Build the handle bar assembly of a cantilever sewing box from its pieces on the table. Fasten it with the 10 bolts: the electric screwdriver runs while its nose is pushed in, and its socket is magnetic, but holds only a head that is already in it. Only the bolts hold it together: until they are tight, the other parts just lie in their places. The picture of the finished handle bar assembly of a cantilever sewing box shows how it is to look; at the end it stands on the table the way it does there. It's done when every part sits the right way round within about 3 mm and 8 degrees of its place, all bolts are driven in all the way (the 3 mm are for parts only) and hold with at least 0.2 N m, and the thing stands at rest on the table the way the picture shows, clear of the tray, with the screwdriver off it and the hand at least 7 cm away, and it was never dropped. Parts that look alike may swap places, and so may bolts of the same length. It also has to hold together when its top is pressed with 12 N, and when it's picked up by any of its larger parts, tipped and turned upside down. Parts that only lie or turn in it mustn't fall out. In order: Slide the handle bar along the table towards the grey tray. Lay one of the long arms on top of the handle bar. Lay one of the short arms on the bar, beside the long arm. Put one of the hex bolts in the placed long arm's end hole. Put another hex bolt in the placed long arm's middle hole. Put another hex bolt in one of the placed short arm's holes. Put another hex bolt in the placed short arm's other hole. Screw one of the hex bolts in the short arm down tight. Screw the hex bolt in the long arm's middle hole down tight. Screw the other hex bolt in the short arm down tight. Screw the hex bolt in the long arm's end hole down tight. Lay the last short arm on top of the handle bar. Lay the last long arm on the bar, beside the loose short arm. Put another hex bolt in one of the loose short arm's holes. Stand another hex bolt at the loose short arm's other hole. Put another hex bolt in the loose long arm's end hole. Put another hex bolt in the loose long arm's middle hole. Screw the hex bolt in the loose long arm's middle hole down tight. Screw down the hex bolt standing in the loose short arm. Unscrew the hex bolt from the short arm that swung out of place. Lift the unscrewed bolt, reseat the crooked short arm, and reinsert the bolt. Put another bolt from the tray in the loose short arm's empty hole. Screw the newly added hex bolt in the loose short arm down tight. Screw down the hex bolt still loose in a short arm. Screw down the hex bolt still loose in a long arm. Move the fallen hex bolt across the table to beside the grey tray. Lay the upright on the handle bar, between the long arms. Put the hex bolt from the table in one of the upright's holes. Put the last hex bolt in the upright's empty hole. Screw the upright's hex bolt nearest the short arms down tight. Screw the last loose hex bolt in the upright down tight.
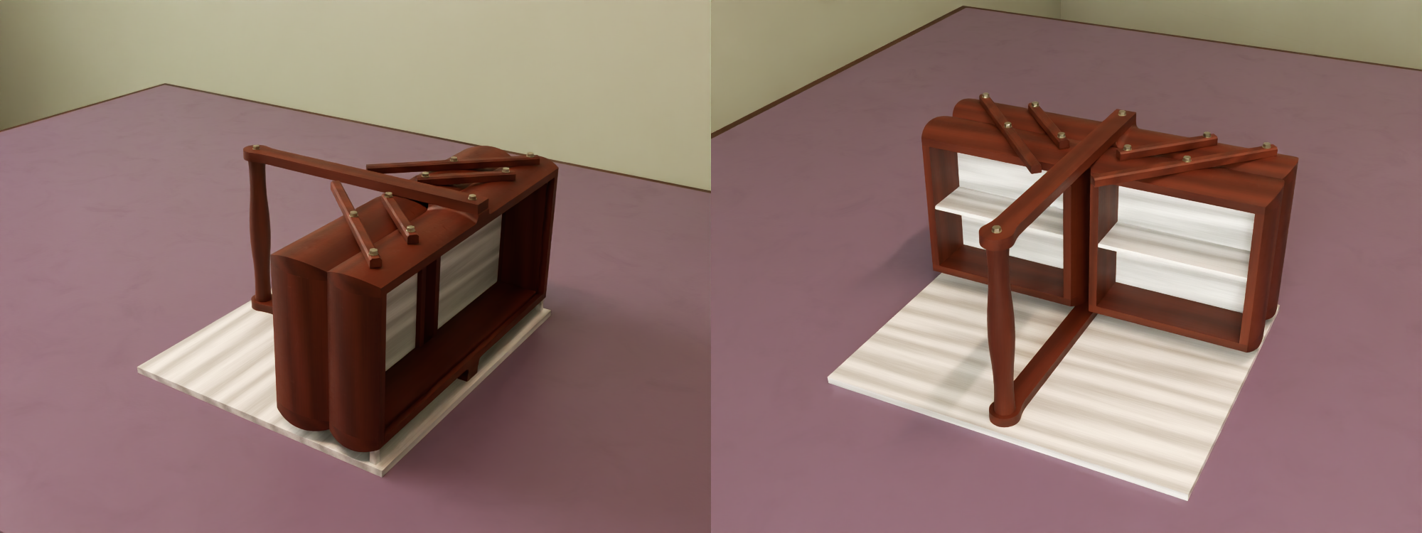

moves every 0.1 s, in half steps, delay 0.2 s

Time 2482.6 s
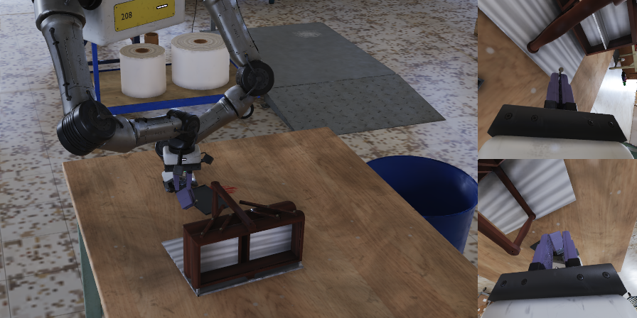C527 R469747688496600501402496481020e423674626 L472768701535556425439453436002e519696765

L486474498494540452500e501502523
L487472497493540451500e507500522
L487474497493540451500e510498516
L488480487495534461500
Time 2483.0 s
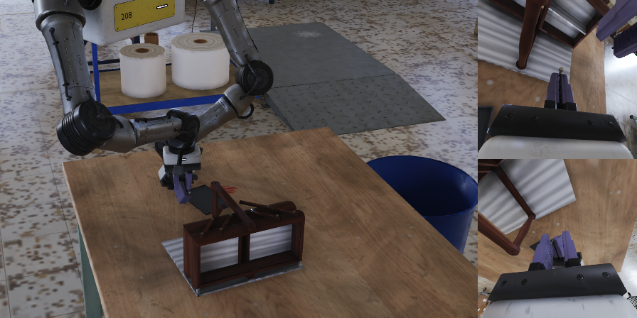C527 R469747688496600501402496481020e423674626 L470762701529540413411479461002e519697769

L496486475497524473500e507494492
L502494464498512485500e498500499
L505500464
L504500471
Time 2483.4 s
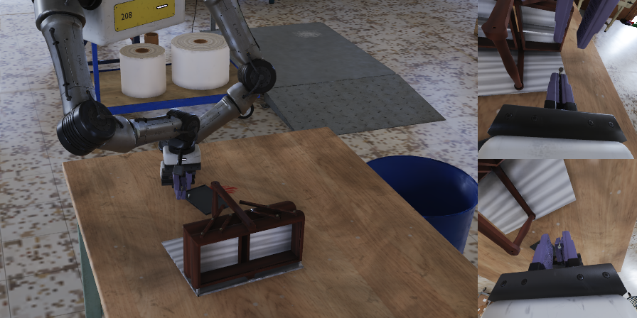C527 R469747688496600500402496481020e423674626 L469759697520532407402498478002e520696769

L504498480
L504500490
hold
L500500500
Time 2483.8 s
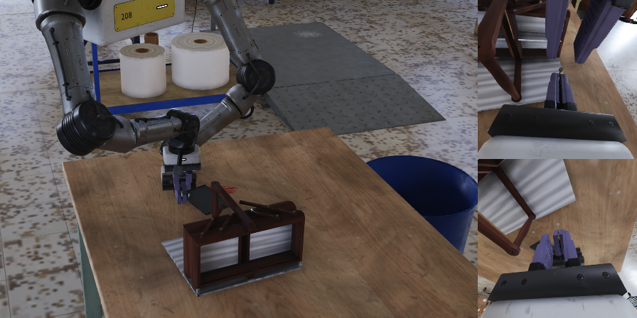C527 R469747688496600501402496481020e423674626 L470759692520532407402499479002e520696767

hold
hold
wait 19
R502508501
R502518501
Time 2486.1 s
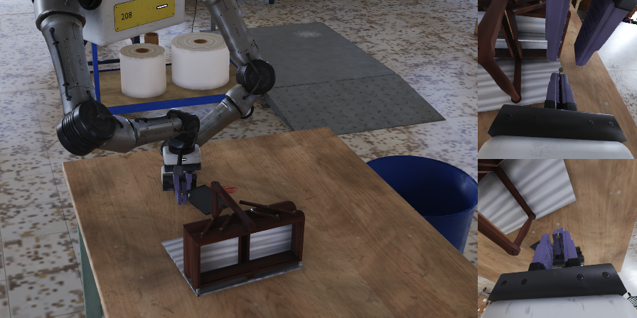C527 R469747688496600501402496481020e423674626 L470760692520532407402499479002e520696767

R500522503
R499520502
R500516500
R501512498
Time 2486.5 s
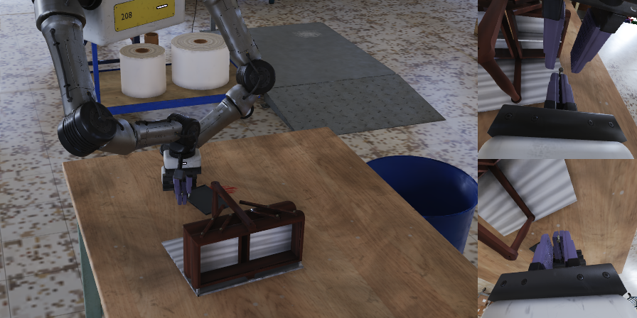C527 R469752689496600501402496481020e423676628 L470760692520532407402499479002e520696767

R501508498
hold
hold
R500500500500500500480
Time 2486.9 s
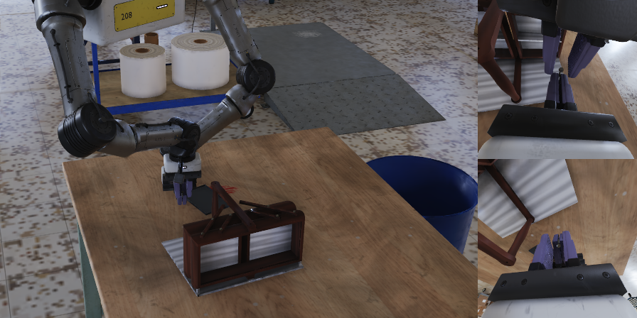C527 R469753688496600501402496481020e423677628 L470760692520532407402499479002e520696767

hold
hold
hold
hold
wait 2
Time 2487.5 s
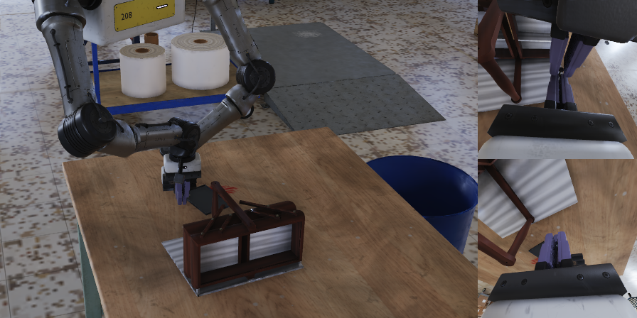C527 R469753688496600501402496481006e423677628 L470760692520532407402499479002e520696767

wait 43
L500500500500502500514
L500500500500502500512
hold
hold
hold
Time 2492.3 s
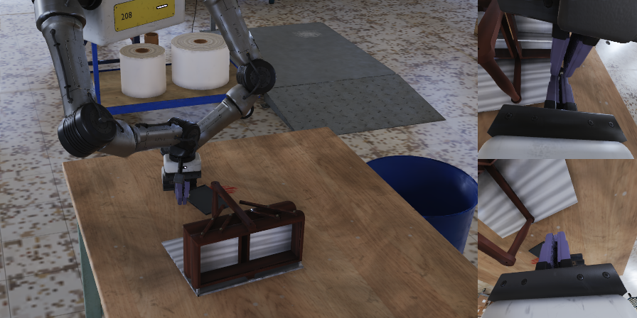C527 R469753688496600501402496481006e423677628 L470760692519532407402499479007e520696767

hold
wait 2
L499500504
L497498516
L492500536
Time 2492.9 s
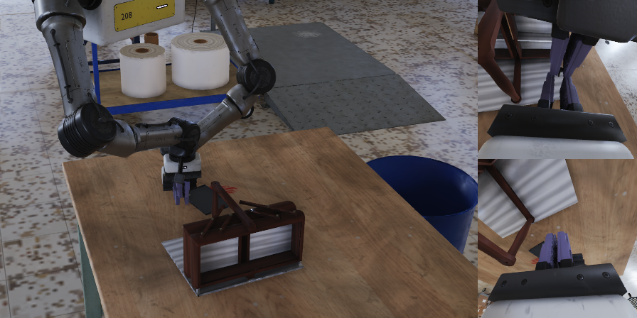C527 R469753688496600501402496481006e423677628 L470760692519532407402499479014e520696767

L488500562502498501500
L488504580505496504496
R500496503 L495516575511488512500
R503486503 L507528562521478521500
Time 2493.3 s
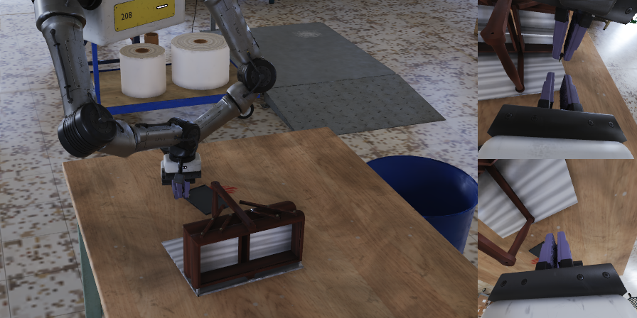C527 R469753689496600501402496481006e423677628 L467760707521535409403497477014e520697775

R516454503 L514538550529470531500e498502536
R527426508500504500500 L517544547534464538497
R535424512499516502500 L521546545535464539500
R538442512499534502500 L516542546537464540497
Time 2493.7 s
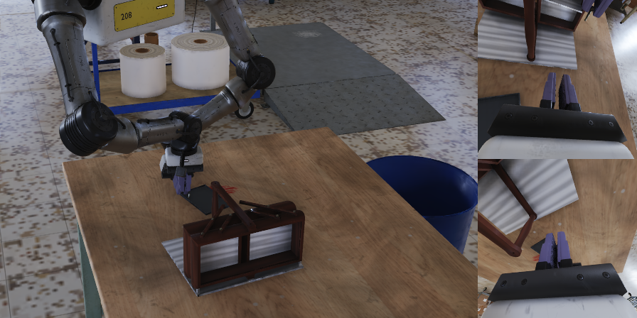C527 R472744690496600501402496482006e425674627 L470767716528556422411484456007e520697784

R543472514500560500500e521512521 L513538546535464539500
R548496515500580500500 L507532543534464538500
R546508517500586500500 L500528545534462538500
R542510516498582499500 L494522546532460539500e507494514
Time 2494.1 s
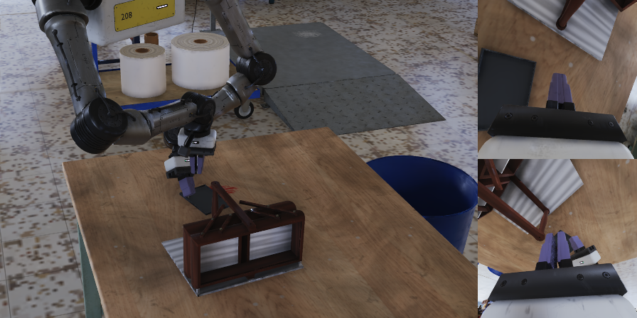C527 R483737694496600502405495532006e430676631 L472775727525584452437476426000e521697790

R535508512498568499500 L490516545531460538500
R529506510500552500500 L489510543531460538500
R519504506500536500500 L480506544529460539500
R509504505500522500500 L479502542528460538500
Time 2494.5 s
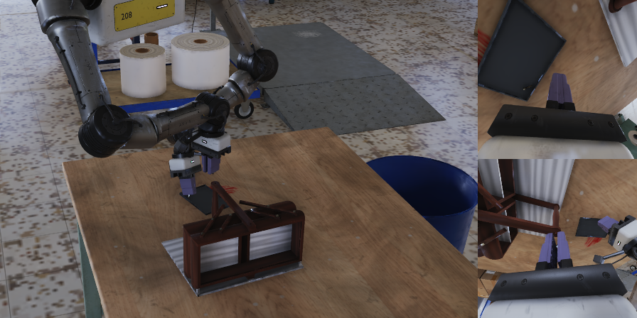C527 R491738696497600504428495569006e431683639 L470778735512596475465481408000e522695793

R504502501 L477500538525462535500
L478498534525464532500
L482498529522470527500
L487500521516478522500
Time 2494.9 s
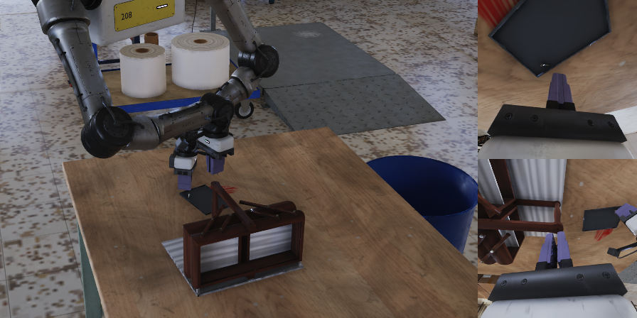C527 R492739697497600504435495576006e432684641 L466778743489599495497494400000e522694798

L490500515509486514500
L495500509505492507500
L497500503502496504500
hold
